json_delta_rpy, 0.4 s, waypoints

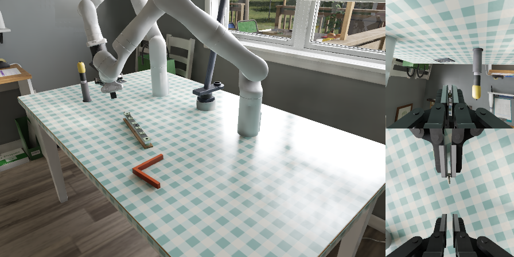R 388 -302 948, -5 28 -96, 92 -35 -15, 8. L 418 -216 940, -35 -81 -46, 93 -35 -9, 5. Camera 981 1032 1339, -59 -68 -44, -76 65 -1

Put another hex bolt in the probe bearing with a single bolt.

{"right": {"position": {"x": -42.7, "y": -88.3, "z": 1.0}, "rotation": {"roll": -3.0, "pitch": -0.5, "yaw": 0.1}, "grip": 0.11}, "left": {"position": {"x": 2.0, "y": 64.2, "z": 1.7}, "rotation": {"roll": 12.4, "pitch": -23.8, "yaw": -12.1}, "grip": 0.00}}
